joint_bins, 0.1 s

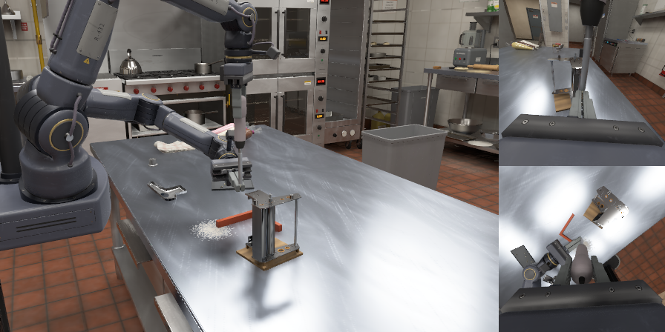R joints -21 27 -11 86 -15 71 55, 494 -167 335, 0 0 -100, -63 -78 0, 35. L joints 22 96 56 72 -6 42 -105, 497 -156 133, -18 -96 -20, -98 18 0, 2. Torso joints 565. Base. Camera 33 -1149 529, 43 86 -30, 89 -45 0

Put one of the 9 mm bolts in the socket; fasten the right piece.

128 128 128 128 128 128 128 0 128 128 128 128 128 128 128 37 128 128 128 128
